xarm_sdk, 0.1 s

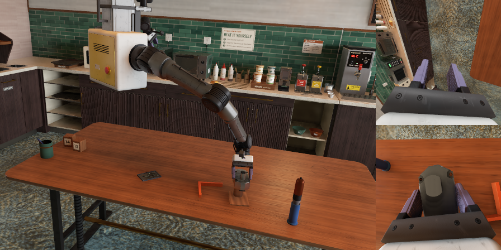R 293 -659 136, -40 -40 -83, -70 71 0, 70. L 527 403 648, 56 15 -82, -79 -21 -58, 43. Base. Camera -860 -1482 867, 65 69 -33, 74 -67 6
right.set_servo_cartesian([293.1, -658.9, 136.3, -180.0, -34.4, -135.3])
right.set_gripper_position(633)
left.set_servo_cartesian([527.0, 402.6, 648.1, -144.7, 0.0, -74.8])
left.set_gripper_position(386)
base.move(0.0, 0.0, 0.0)

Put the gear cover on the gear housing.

right.set_servo_cartesian([293.1, -658.8, 136.3, -179.9, -34.5, -135.4])
right.set_gripper_position(769)
left.set_servo_cartesian([526.9, 402.6, 648.3, -144.7, 0.0, -74.8])
base.move(0.1, 0.1, 0.0)
